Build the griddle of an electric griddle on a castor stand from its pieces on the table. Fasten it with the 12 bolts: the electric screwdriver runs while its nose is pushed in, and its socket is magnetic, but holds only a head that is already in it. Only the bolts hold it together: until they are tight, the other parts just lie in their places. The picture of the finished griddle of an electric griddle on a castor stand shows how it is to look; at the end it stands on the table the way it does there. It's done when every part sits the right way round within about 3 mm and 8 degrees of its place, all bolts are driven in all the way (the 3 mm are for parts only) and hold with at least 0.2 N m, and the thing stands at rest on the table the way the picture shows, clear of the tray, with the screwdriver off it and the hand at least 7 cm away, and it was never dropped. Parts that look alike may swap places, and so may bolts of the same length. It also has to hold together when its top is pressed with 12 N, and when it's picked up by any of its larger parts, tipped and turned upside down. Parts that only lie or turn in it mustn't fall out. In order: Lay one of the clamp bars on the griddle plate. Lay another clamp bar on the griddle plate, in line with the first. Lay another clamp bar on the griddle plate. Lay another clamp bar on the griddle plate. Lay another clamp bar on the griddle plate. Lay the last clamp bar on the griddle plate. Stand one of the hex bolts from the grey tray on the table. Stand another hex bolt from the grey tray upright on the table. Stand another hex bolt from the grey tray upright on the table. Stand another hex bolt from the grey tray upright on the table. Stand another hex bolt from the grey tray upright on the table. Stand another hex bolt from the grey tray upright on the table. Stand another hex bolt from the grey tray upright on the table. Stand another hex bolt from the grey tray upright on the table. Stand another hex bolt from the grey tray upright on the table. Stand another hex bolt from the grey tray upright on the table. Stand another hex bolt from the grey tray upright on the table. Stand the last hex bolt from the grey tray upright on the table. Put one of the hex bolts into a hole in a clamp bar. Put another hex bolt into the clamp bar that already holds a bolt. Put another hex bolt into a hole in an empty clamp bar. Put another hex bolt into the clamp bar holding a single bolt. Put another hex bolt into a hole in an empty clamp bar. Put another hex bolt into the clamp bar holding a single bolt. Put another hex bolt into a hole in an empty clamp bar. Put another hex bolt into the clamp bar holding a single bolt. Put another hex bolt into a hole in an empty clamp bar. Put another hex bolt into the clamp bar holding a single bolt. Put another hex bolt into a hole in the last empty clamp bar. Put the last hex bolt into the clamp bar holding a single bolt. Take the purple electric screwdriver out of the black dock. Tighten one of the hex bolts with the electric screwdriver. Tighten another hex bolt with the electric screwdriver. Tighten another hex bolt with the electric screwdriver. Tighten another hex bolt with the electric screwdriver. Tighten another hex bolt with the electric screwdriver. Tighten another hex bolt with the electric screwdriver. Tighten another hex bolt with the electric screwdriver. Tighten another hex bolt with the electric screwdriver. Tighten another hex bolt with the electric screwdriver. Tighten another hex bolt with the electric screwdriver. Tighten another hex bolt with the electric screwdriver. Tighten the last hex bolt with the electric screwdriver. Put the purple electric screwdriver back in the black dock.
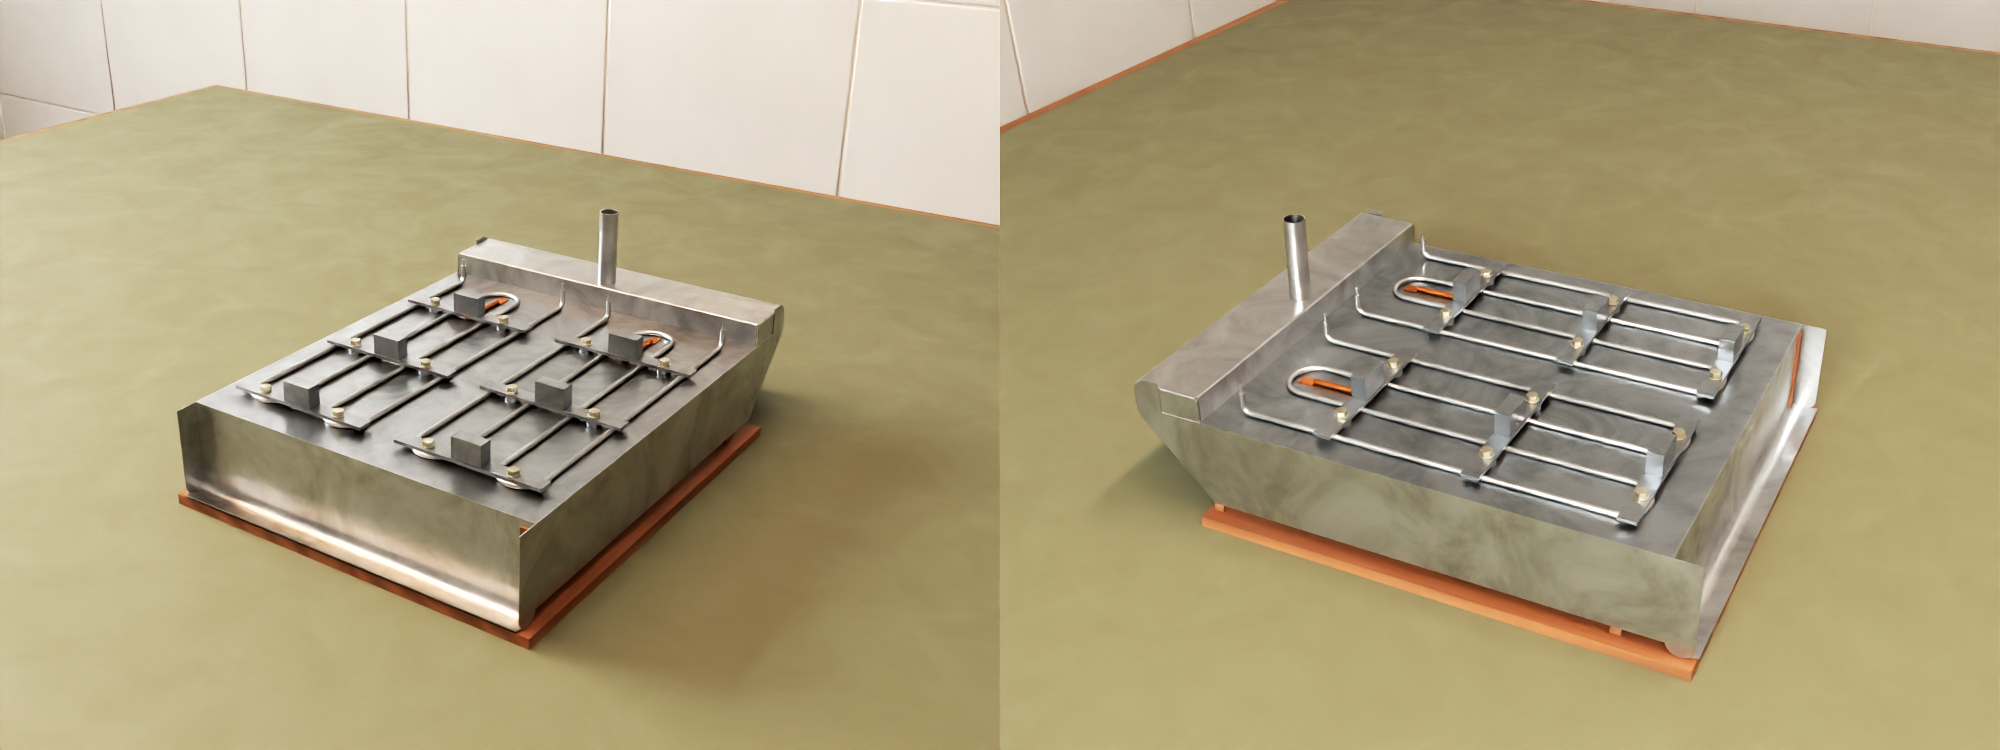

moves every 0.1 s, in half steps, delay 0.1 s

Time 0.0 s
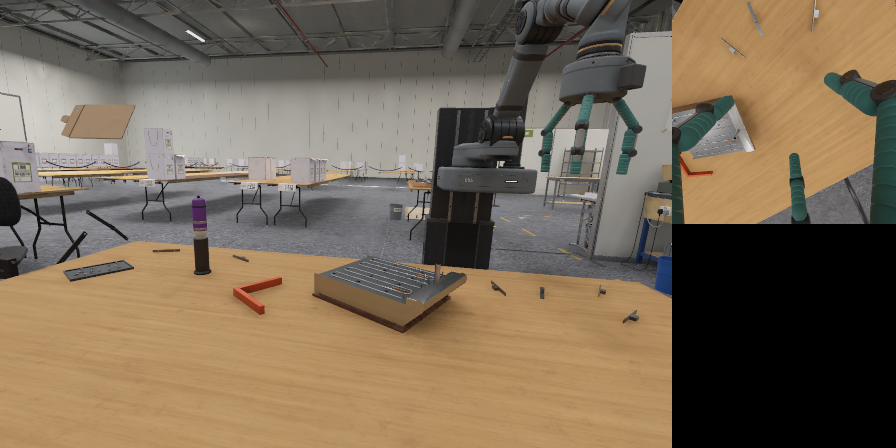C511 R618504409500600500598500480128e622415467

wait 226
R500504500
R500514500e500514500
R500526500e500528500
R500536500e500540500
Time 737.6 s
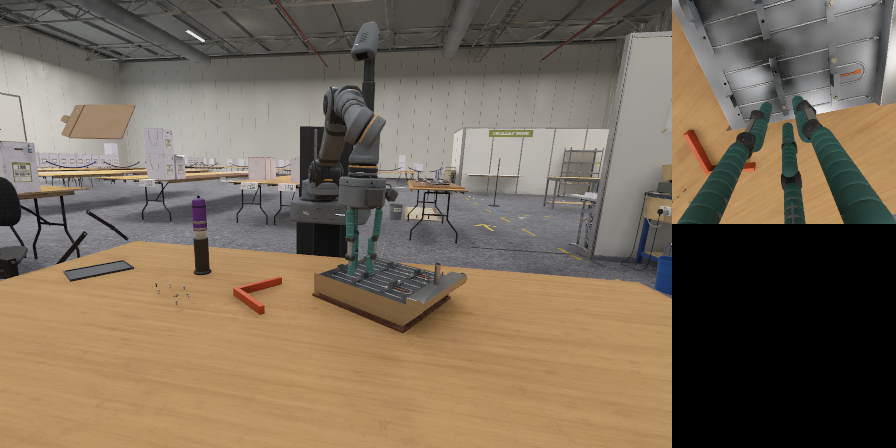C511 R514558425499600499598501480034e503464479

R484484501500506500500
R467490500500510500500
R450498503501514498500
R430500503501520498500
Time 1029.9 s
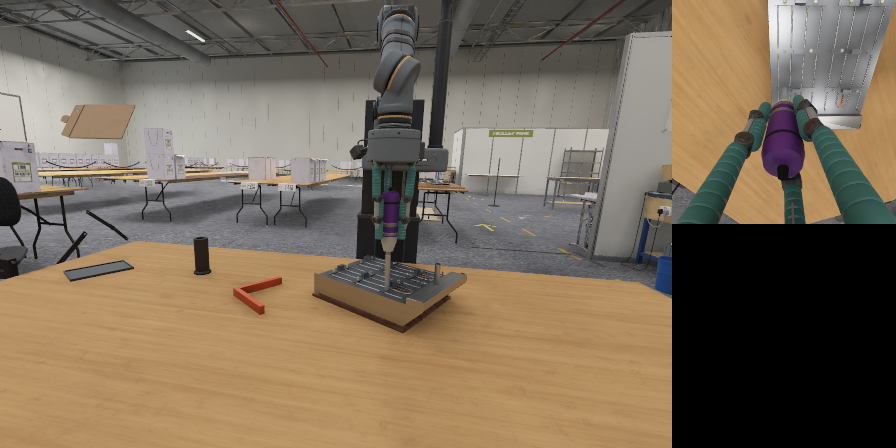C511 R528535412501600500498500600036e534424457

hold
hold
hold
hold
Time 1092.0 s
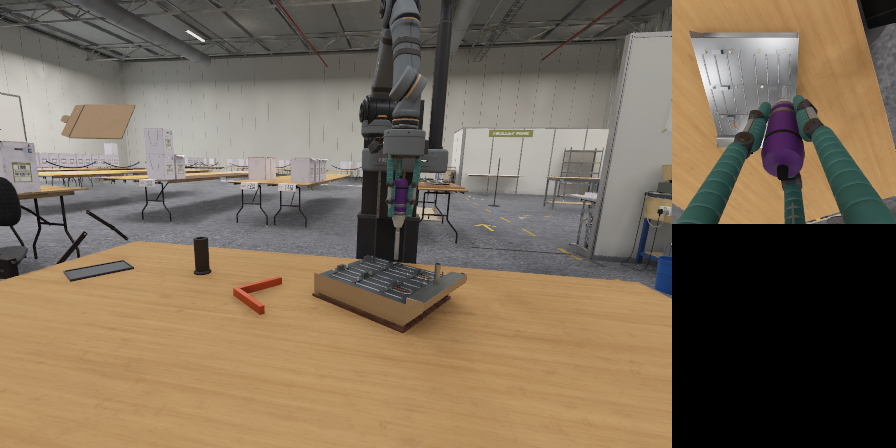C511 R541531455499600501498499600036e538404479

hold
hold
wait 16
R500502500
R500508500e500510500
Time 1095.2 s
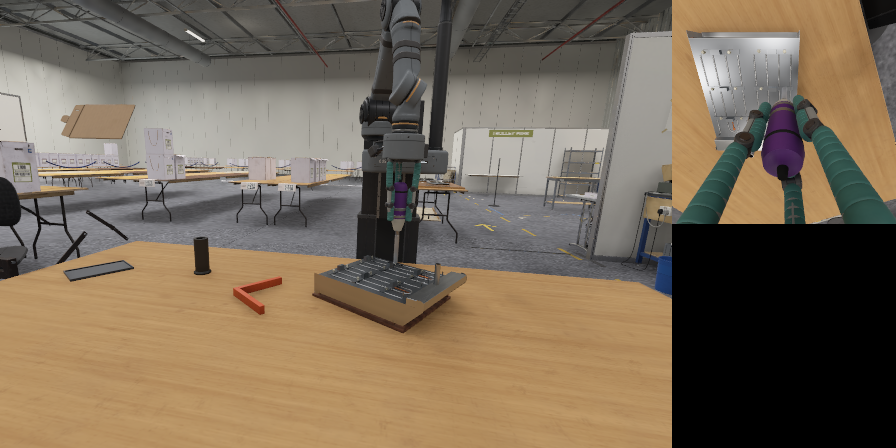C511 R541534455499600501498499600036e538406478

hold
hold
R499500502
R500500503
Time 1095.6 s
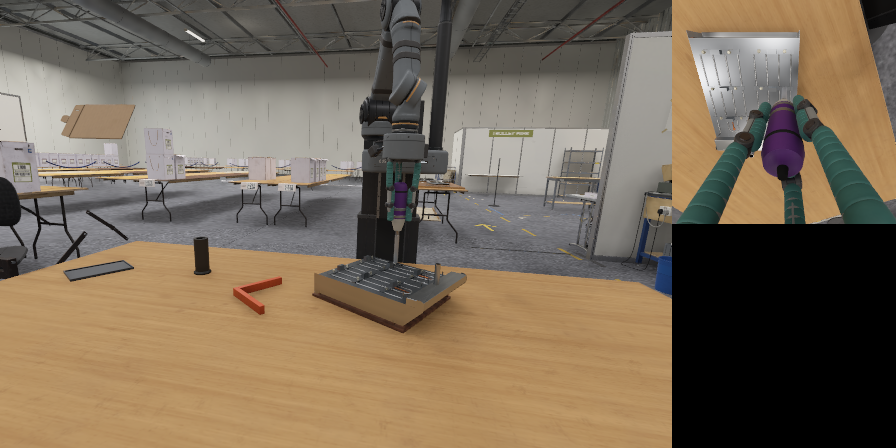C511 R541534455499600501498499600036e538406478

R500500503
R500502503500500500500
hold
R500500503
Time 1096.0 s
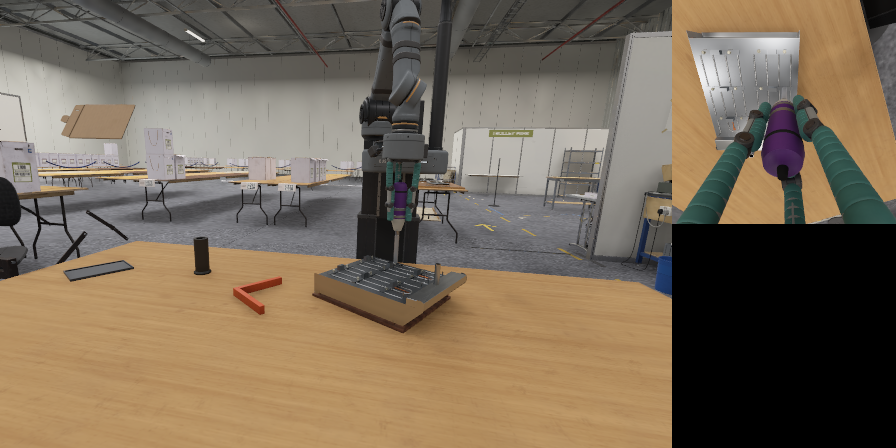C511 R541534455499600500498500600036e538406478

hold
hold
hold
hold
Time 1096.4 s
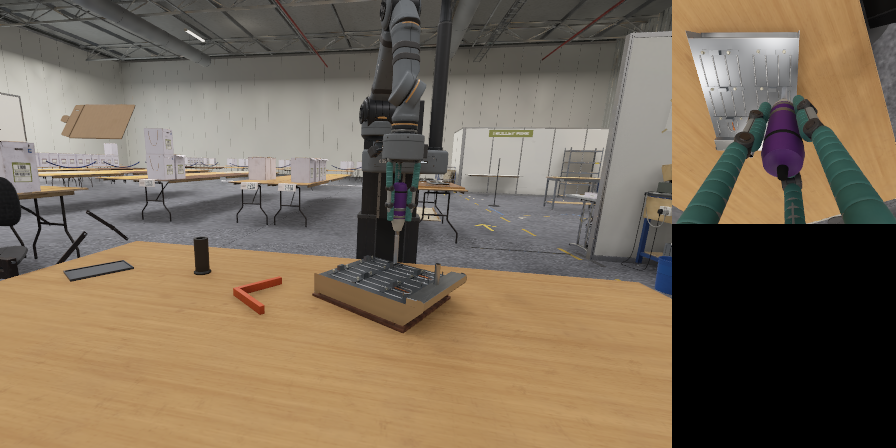C511 R541534455499600500498500600036e538406478

hold
hold
hold
hold
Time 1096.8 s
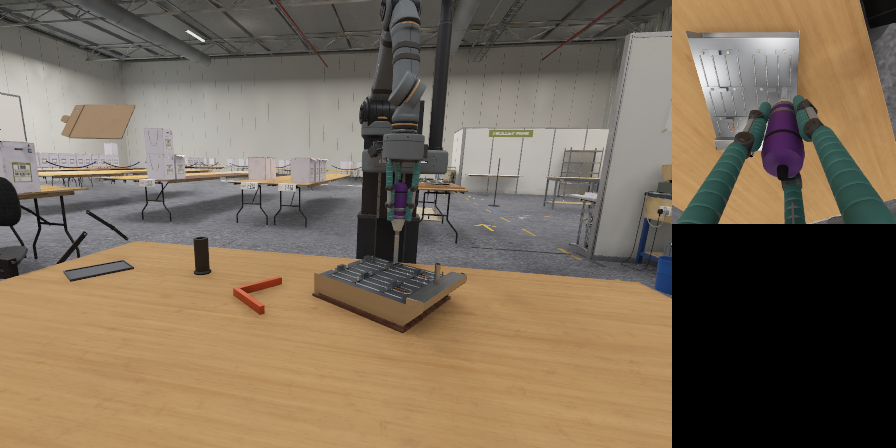C511 R541534455499600500498500600036e538406478

hold
hold
hold
hold
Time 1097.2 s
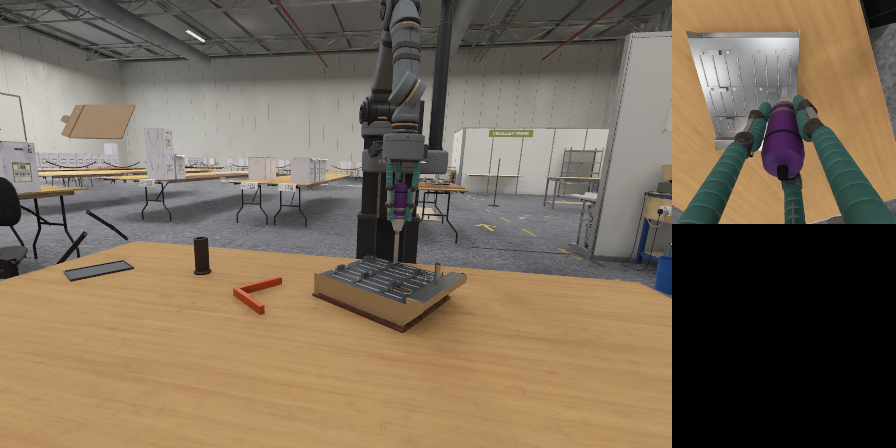C511 R541534455499600500498500600036e538406478

hold
hold
hold
hold
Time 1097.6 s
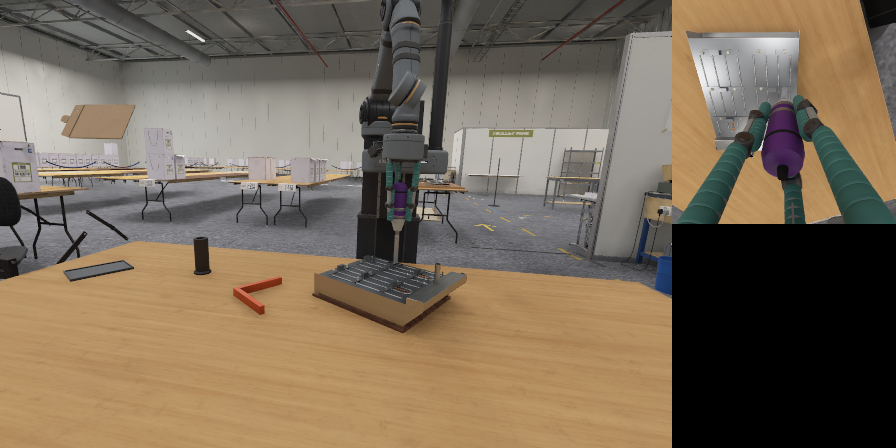C511 R541534455499600500498500600036e538406478

hold
hold
hold
hold
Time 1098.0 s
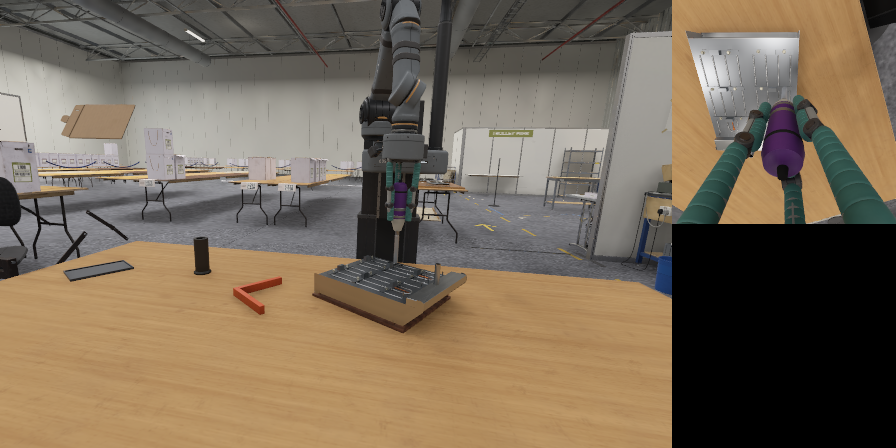C511 R541534455499600500498500600036e538406478

hold
hold
hold
R501500498
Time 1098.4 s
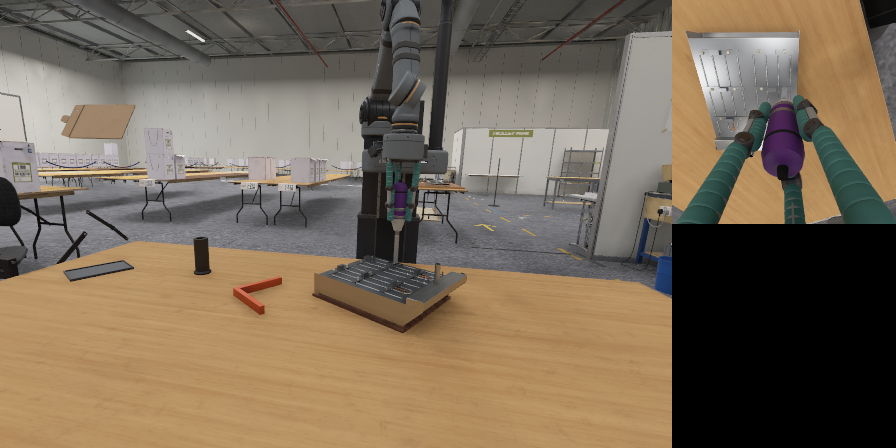C511 R541534455499600500498500600036e538406478

hold
R502500497
hold
hold
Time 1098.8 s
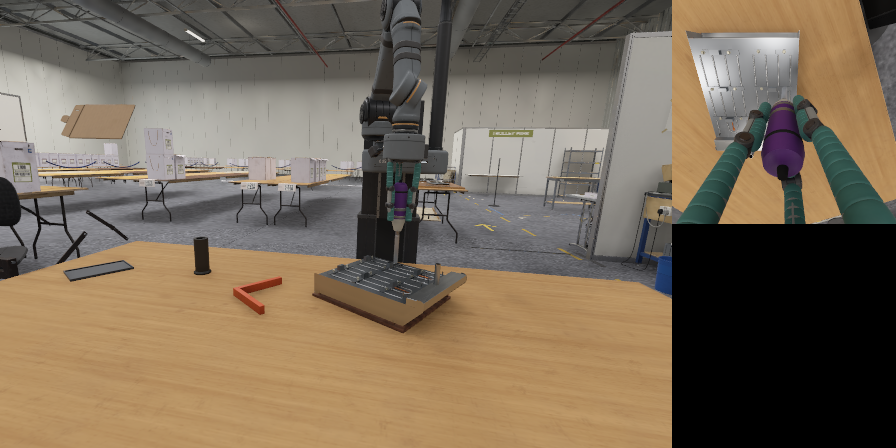C511 R541534455499600501498499600036e539406478

hold
hold
R500500500
hold
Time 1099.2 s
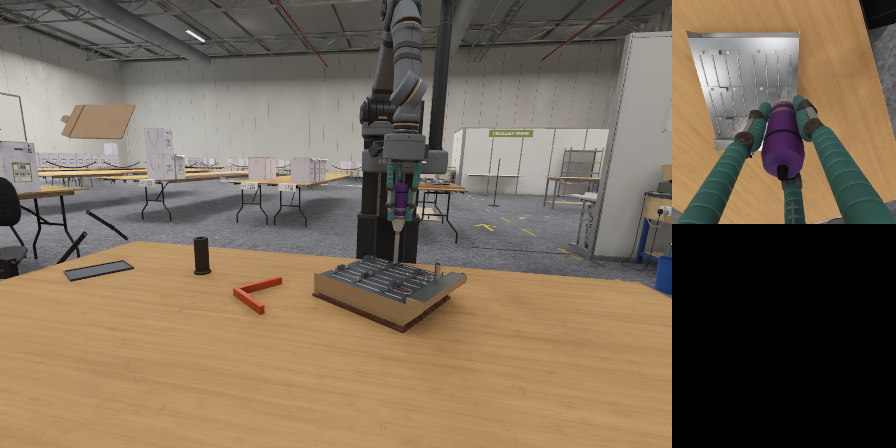C511 R541534455499600501498499600036e539406478

hold
hold
R500500500500500500500
hold
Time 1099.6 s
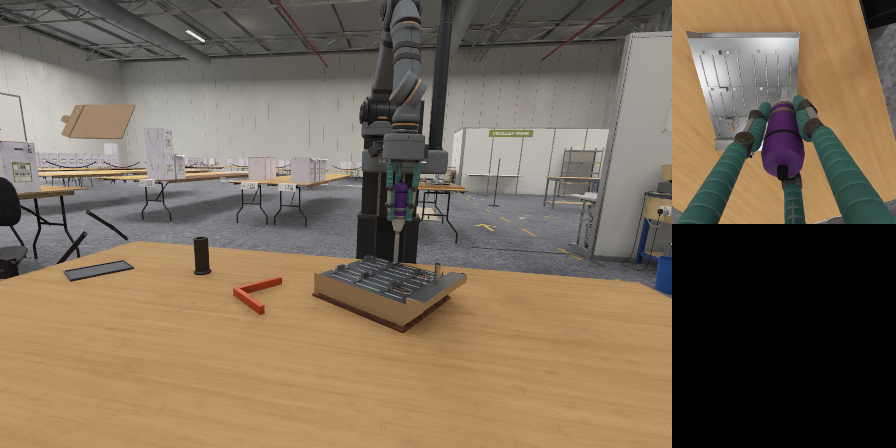C511 R541534455499600501498499600036e539406478

hold
hold
hold
hold
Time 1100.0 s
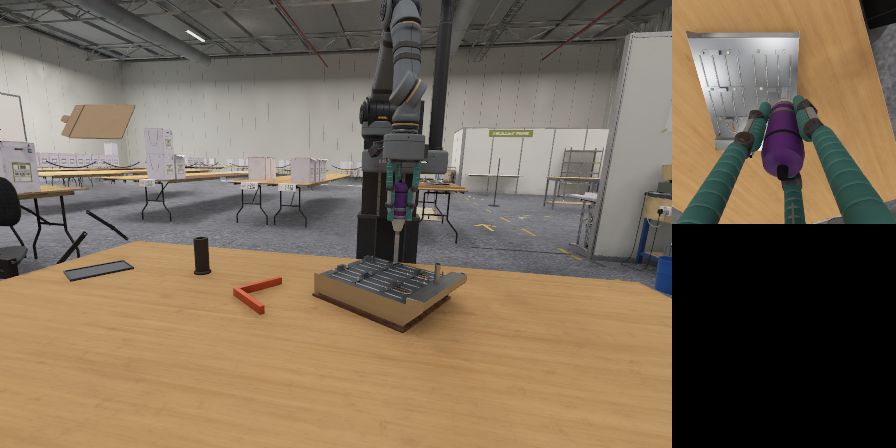C511 R541534455499600501499499600036e539406478

hold
hold
hold
hold
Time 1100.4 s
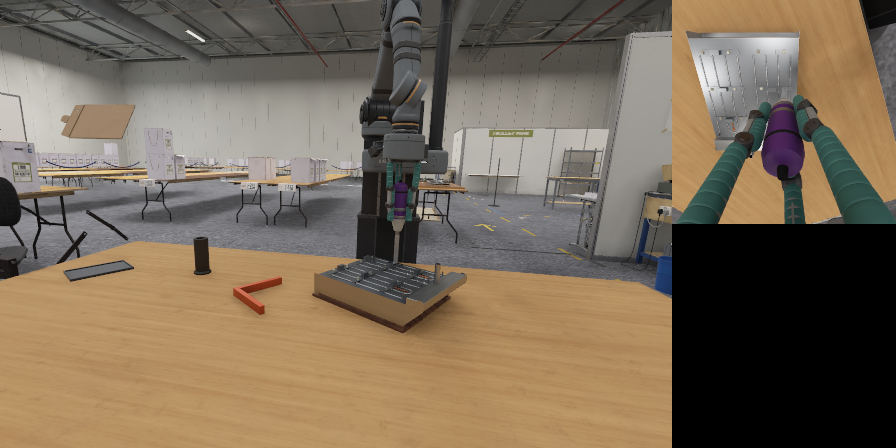C511 R541534455499600501499499600036e539406478

R500502500
R500504500
hold
R501504498
R500506500
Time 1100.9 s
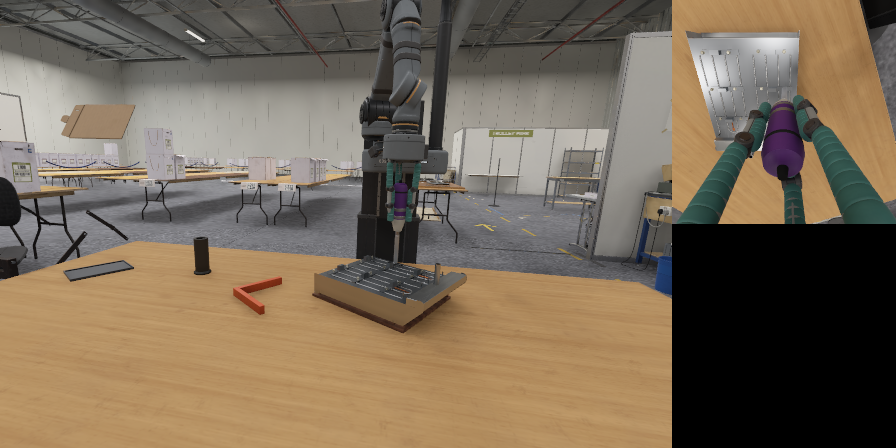C511 R541534455499600501499499600036e539406478

hold
R500504500
hold
R500506500
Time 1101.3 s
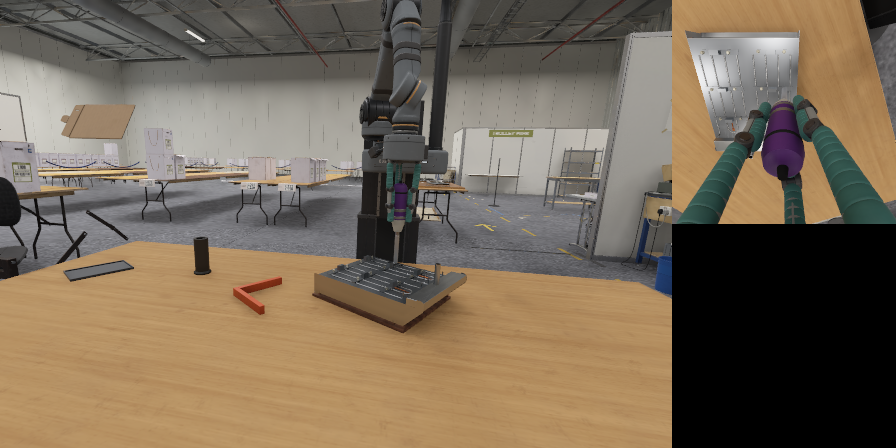C511 R541534455499600501499499600036e539406478

hold
hold
R500506500
hold
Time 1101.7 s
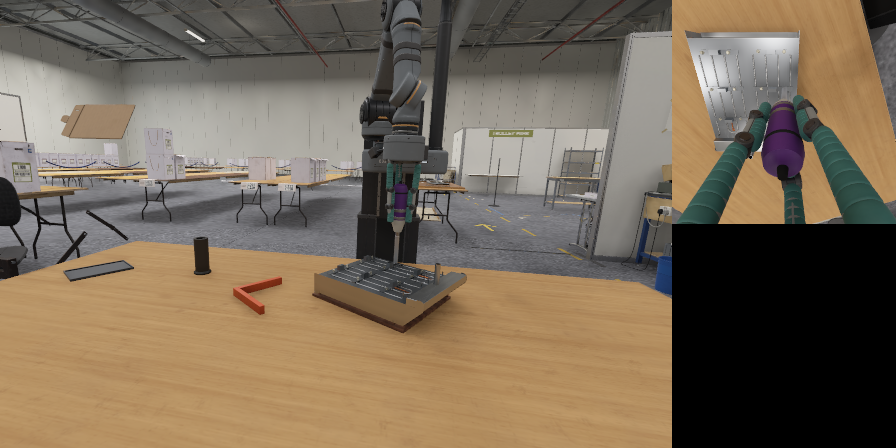C511 R541534455499600501498499600036e539407477

hold
hold
R500506500
hold
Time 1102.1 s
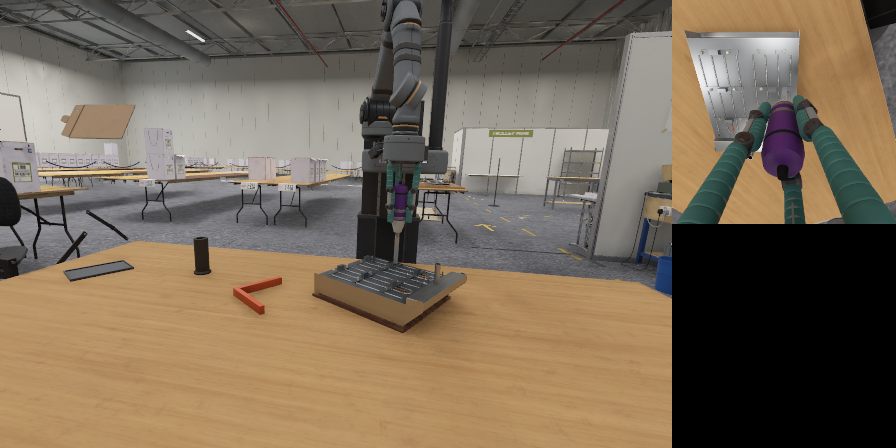C511 R541535455499600501498499600036e539407477

R500506500
hold
hold
R500506500
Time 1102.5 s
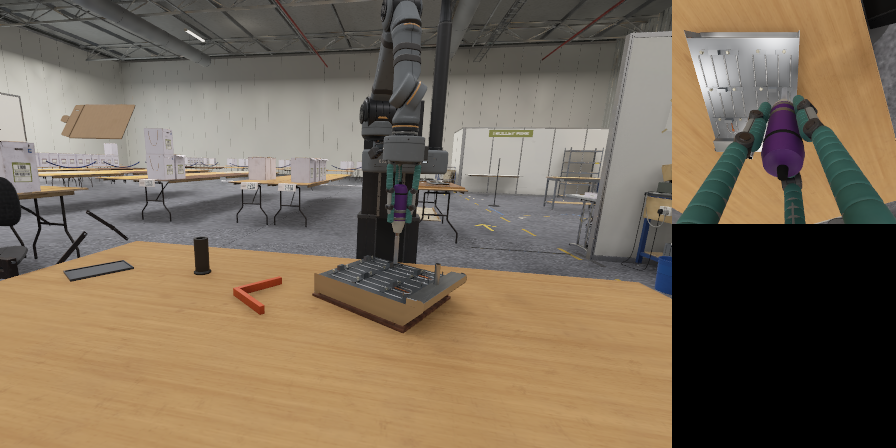C511 R541535455499600501498499600036e539407477

hold
hold
R500506500
hold
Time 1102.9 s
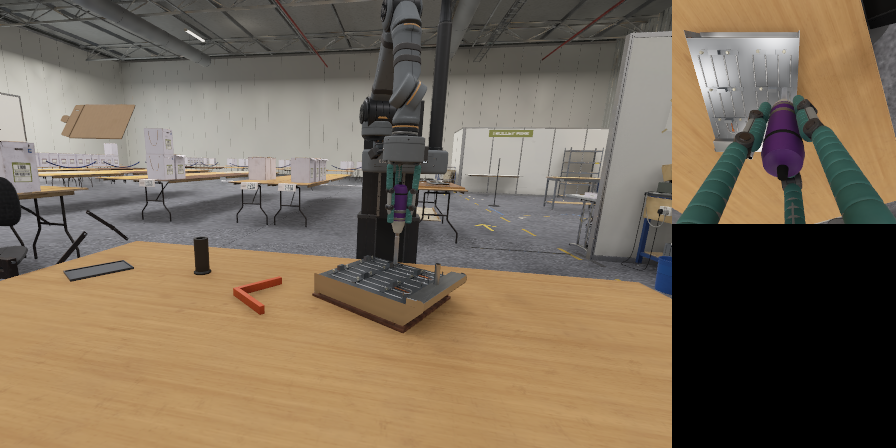C511 R541535455499600501498499600036e539407477

R500506500
hold
R500506500
hold
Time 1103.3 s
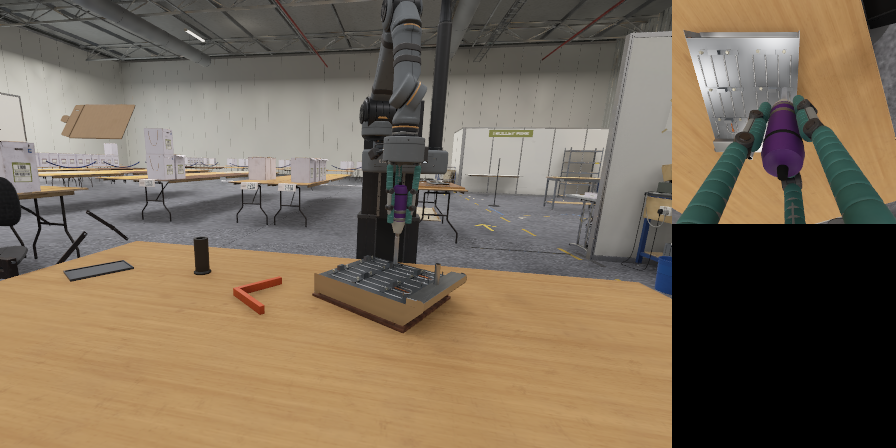C511 R541535455499600501498499600036e539407477

R500506500
hold
R501506498
hold
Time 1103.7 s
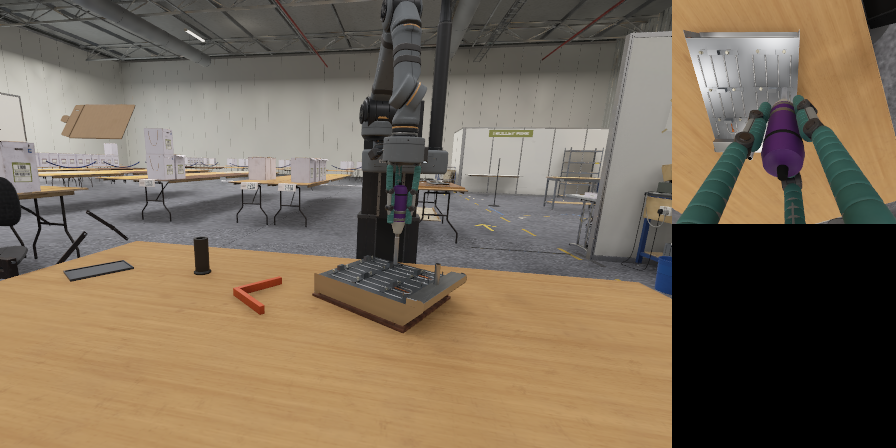C511 R541535455499600501498499600036e539407477

R500506500
hold
hold
hold
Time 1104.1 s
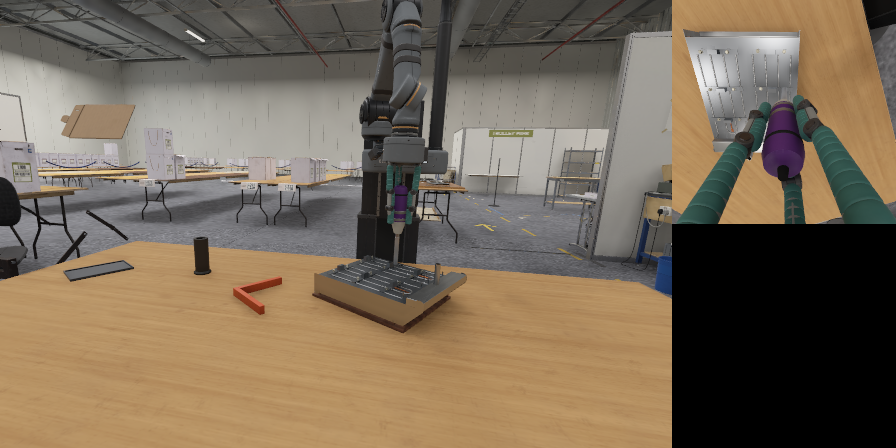C511 R541536455499600501498499600036e539407477

R501508498
hold
R498506499
hold
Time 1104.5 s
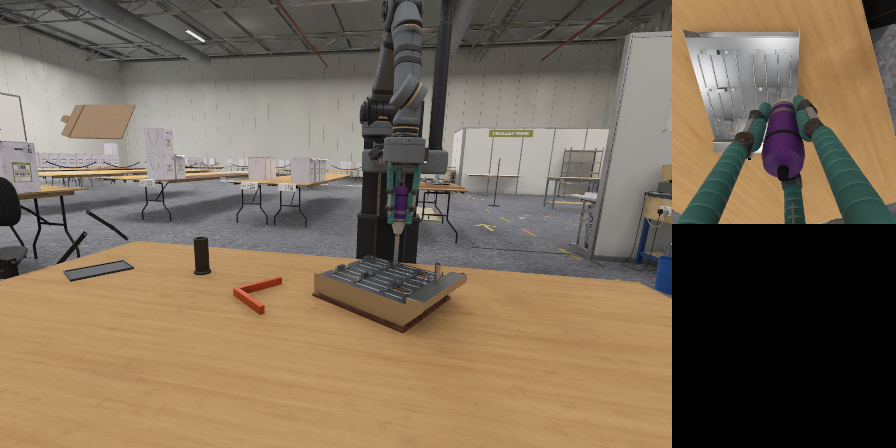C511 R541536455499600501498499600036e539407476

hold
hold
hold
hold
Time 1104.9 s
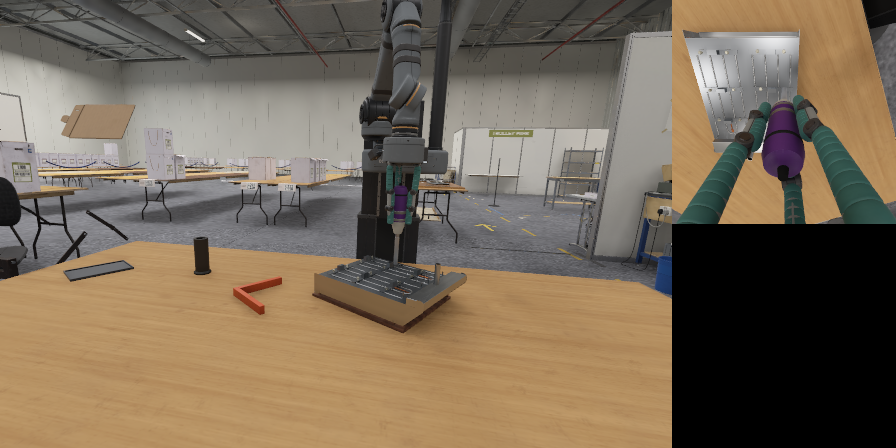C511 R541536455499600501498499600036e539407476

hold
hold
hold
hold
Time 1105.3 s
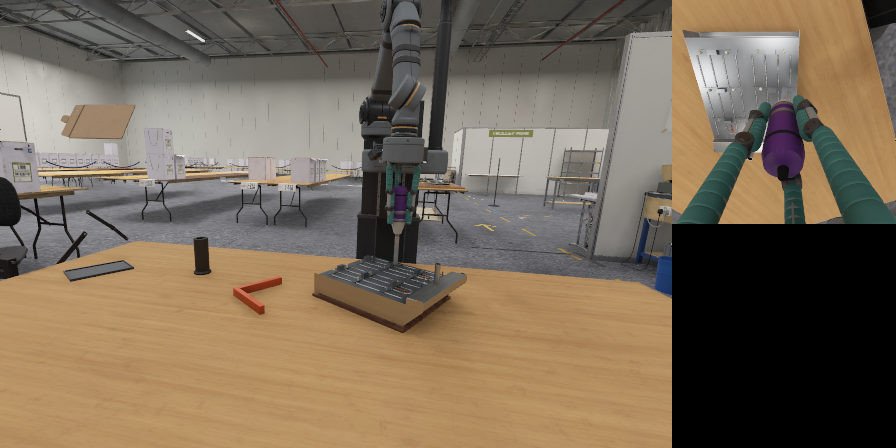C511 R541536455499600501499499600036e539407476

hold
hold
hold
hold
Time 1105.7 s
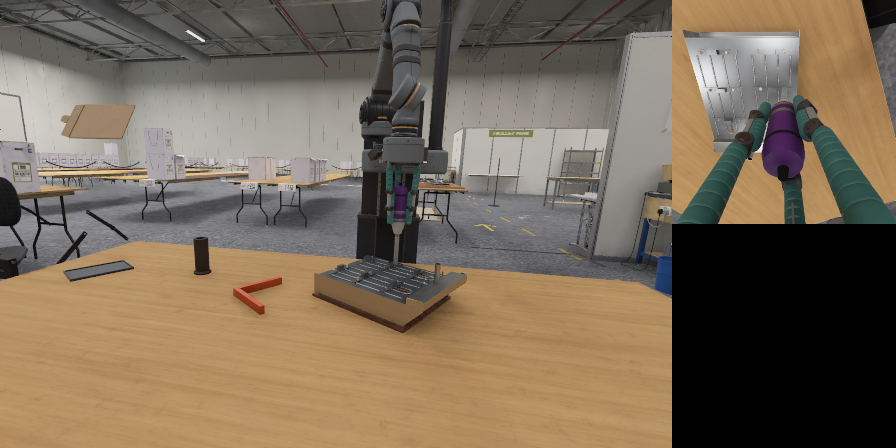C511 R541536455500600501498499600036e539407476

hold
hold
hold
hold
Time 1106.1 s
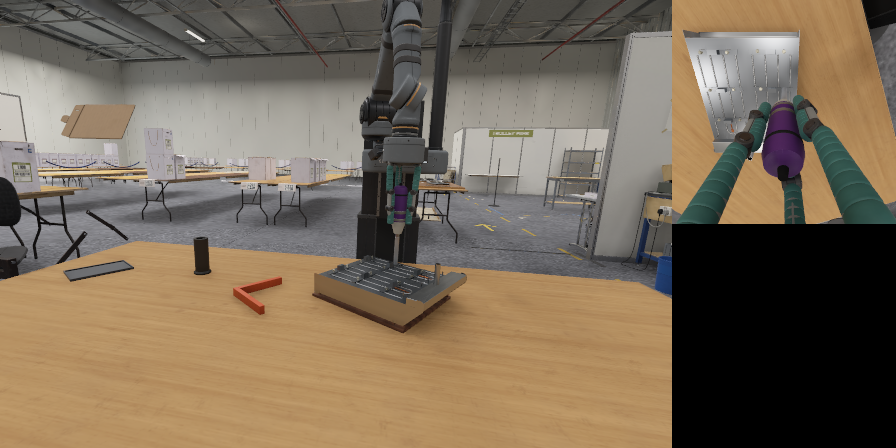C511 R541536455499600501498499600036e539407476

hold
hold
hold
hold
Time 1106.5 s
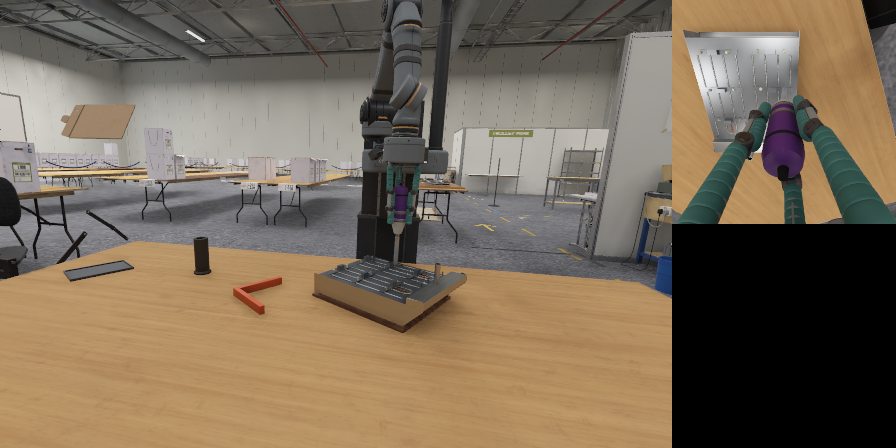C511 R541536455499600501498499600036e539407476

hold
hold
hold
hold
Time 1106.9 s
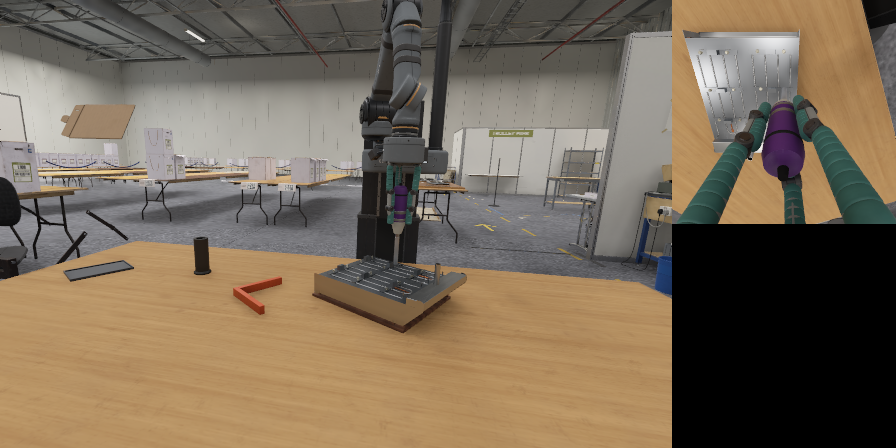C511 R541536455499600501498499600036e539407476

R500502500
R501496498
R500488497
R496478495
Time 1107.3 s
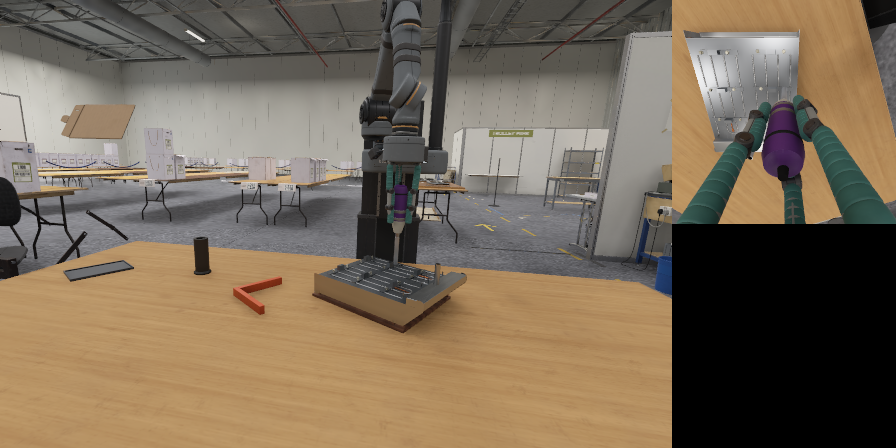C511 R541535455499600501498499600036e539407477

R490470483
R483470472498500499500
R479474462
R476476455
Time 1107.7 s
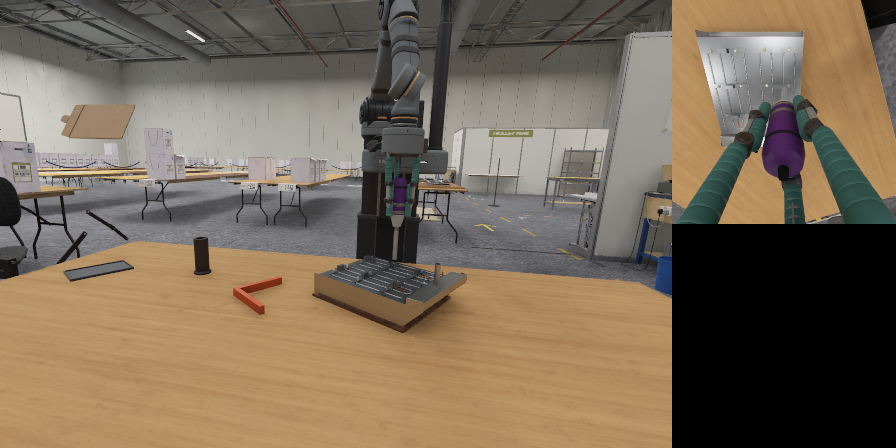C511 R539529451500600501498499600036e536405480

R480484463498500499500
R486494475
R493500490
R498504496
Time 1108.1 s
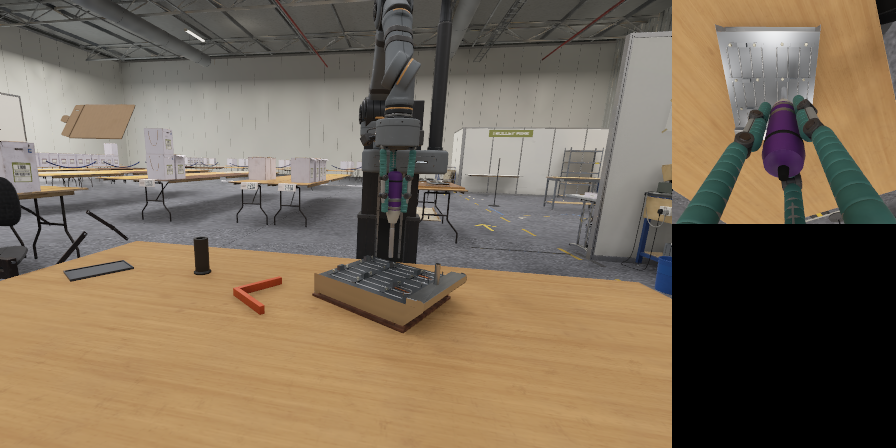C511 R535527443500600500498500600036e533406478

R501504498
hold
hold
R499498502
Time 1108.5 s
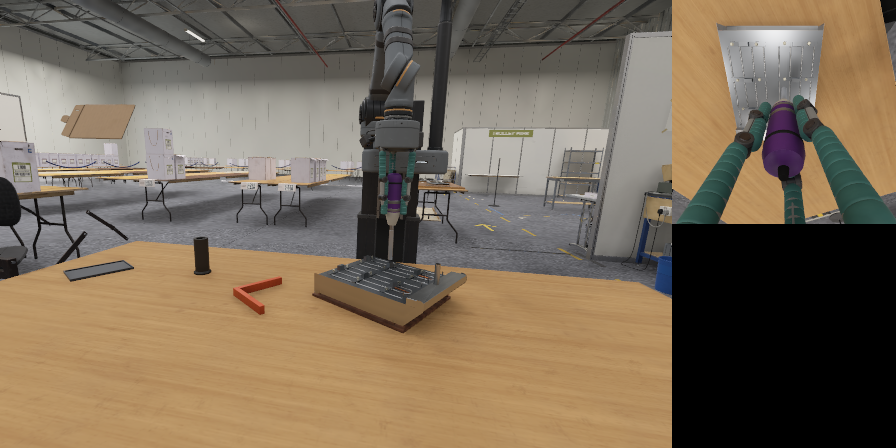C511 R535528443500600500498500600036e534406478

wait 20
R499498502
R492504507
R488510513
R486514515
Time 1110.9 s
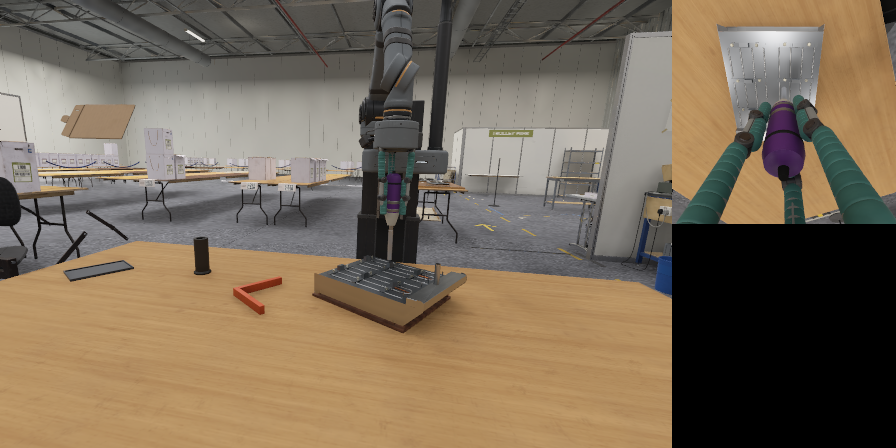C511 R534528444500600500498500600036e533406478

R488512513
R493510510
R498506503
hold
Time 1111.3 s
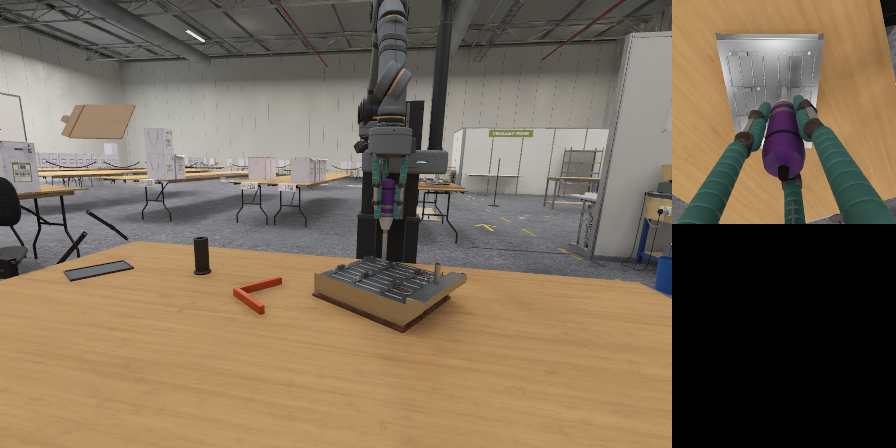C511 R532532446500600500498500600036e531408477

hold
R500496500498500499500
hold
hold
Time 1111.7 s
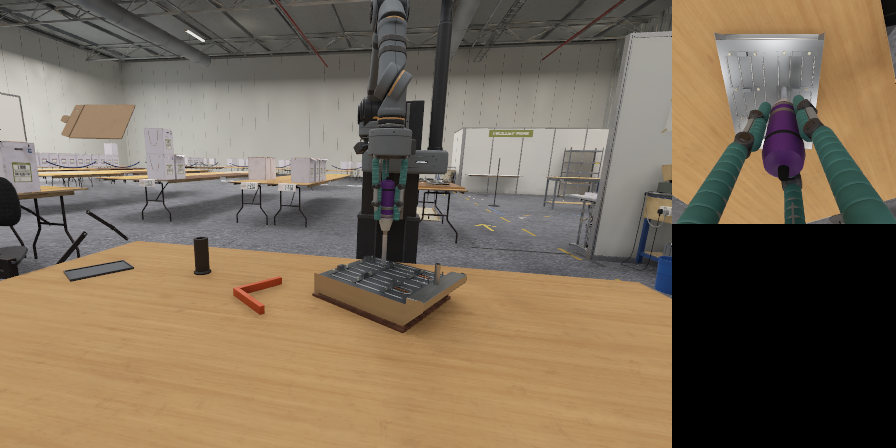C511 R531532446501600499498501600036e531407477

hold
hold
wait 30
R502498501
R503498502499500502500
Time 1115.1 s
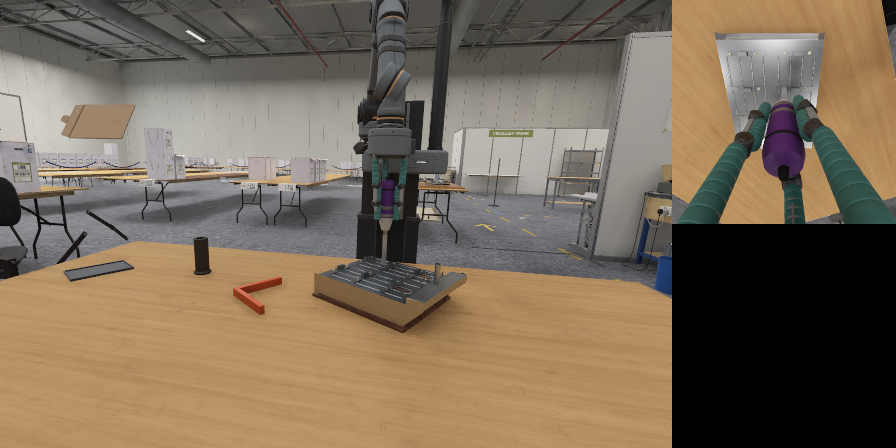C511 R532532446501600499498501600036e531407477

hold
hold
hold
hold
hold
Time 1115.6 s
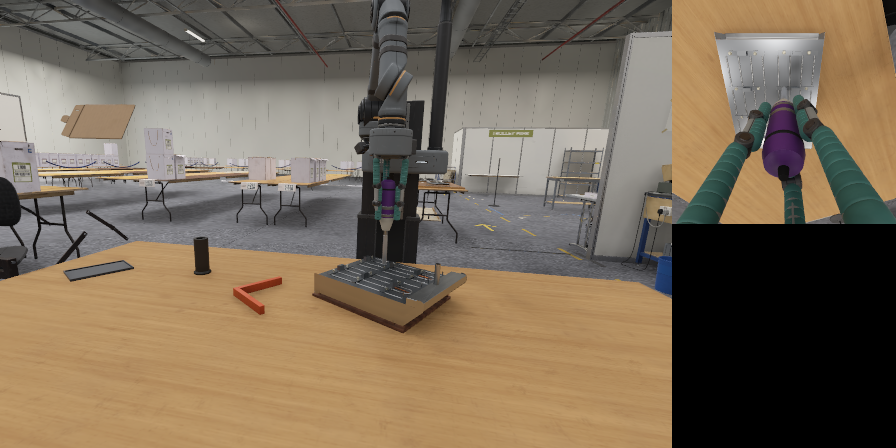C511 R532532446500600499498501600036e531407477

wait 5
R502500501
R500504500e499508502
R500508500
R500510500e500514503
